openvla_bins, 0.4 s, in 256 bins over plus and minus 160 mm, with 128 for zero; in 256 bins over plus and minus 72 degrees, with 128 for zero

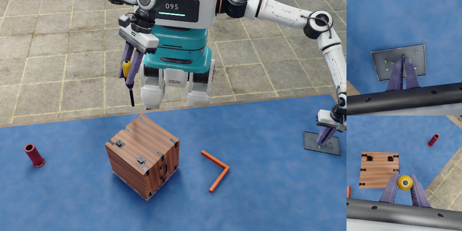R -153 -124 987, -34 80 50, -67 -58 46, 30. L 625 107 1282, -1 63 78, -98 -18 13, 8. Base. Camera 1091, 1 -63 -78

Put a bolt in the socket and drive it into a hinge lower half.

185 119 139 128 123 122 0 128 128 128 128 128 128 18 128 128 128
